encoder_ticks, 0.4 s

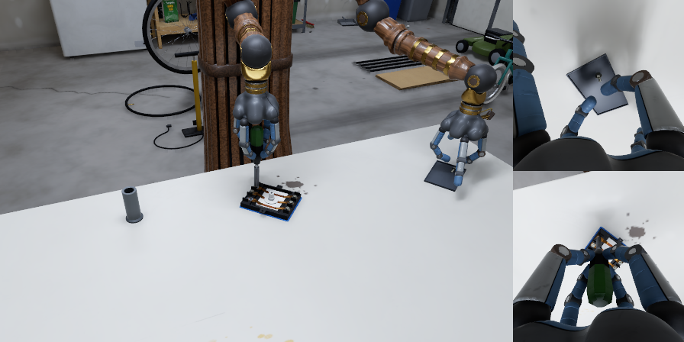R joints 71 -23 -58 109 -19 -94 -52, 476 -191 149, 3 0 -100, 82 57 3, 26, tips 0 -23 177, 25 0 178, 1 23 178, -21 1 178. L joints 36 17 -22 66 6 -82 -146, 615 441 45, 0 0 -100, 64 77 0, 18, tips 0 19 163, 146 0 158, 0 -19 163, -146 0 158. Torso joints 627. Base. Camera 1401 -571 745, -77 32 -56, 38 93 1
2858,1785,1383,3294,1831,974,1458,26,0,-23,177,25,0,178,1,23,178,-21,1,178,2456,2243,1798,2799,2121,1116,391,18,0,19,163,146,0,158,0,-19,163,-146,0,158,627,0,0,2048

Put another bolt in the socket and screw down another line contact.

2858,1787,1384,3284,1834,981,1460,11,-2,4,161,-11,0,154,1,-14,152,17,0,152,2456,2243,1797,2798,2121,1116,392,19,0,19,163,145,0,158,0,-19,163,-146,0,157,627,0,0,2048
